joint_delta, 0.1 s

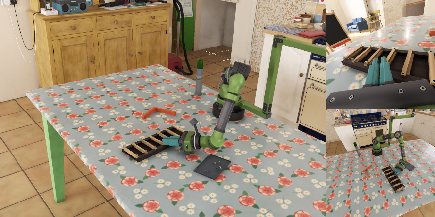R joints -50 62 -17 95 -100 83 -50, 479 94 39, 60 -78 -17, -79 -61 0, 6. Camera 1245 1129 814, -53 -73 -43, -82 58 2

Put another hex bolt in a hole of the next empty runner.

R501500500500499499501514
